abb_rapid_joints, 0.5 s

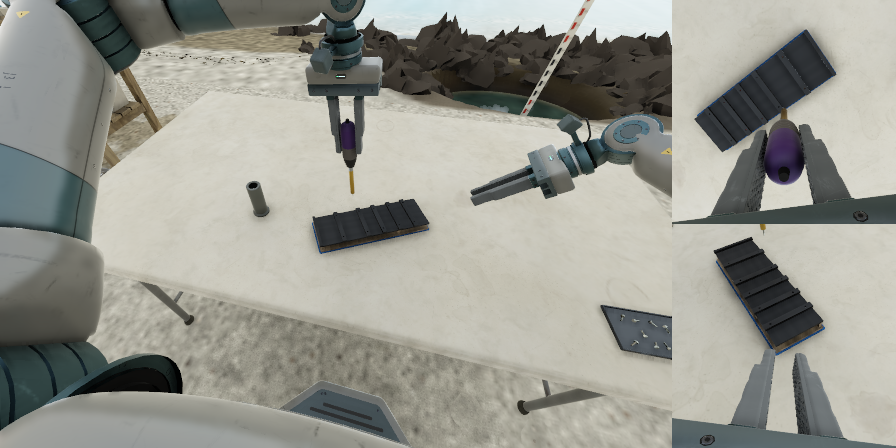R joints 76 52 -76 88 -59 68 -51, 652 -205 893, -1 72 -70, 98 -13 -15, 20. L joints 109 30 -97 95 109 -85 65, 617 110 1004, 1 -10 -99, -1 99 -10, 33. Torso joints 611. Base. Head 14 50. Camera 131 18 1331, 62 16 -77, 24 -97 0
T_ROB_R: MoveAbsJ [76.0,51.6,-75.6,87.7,-59.3,68.1,-50.8], vmax, fine, tool0;
T_ROB_R: g_MoveTo 20.1;
T_ROB_L: MoveAbsJ [109.3,30.2,-97.5,95.5,108.8,-85.2,64.9], vmax, fine, tool0;
T_ROB_L: g_MoveTo 33.2;
Set_torso [611.0];
Set_base [0.0,0.0,0.0];
Set_head [14.1,50.0];

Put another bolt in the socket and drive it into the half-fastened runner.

T_ROB_R: MoveAbsJ [79.5,62.4,-80.4,94.0,-66.6,74.7,-34.3], vmax, fine, tool0;
T_ROB_R: g_MoveTo 26.5;
T_ROB_L: MoveAbsJ [107.8,31.3,-101.8,100.7,104.5,-84.8,67.9], vmax, fine, tool0;
T_ROB_L: g_MoveTo 0.1;
Set_head [13.9,50.1];
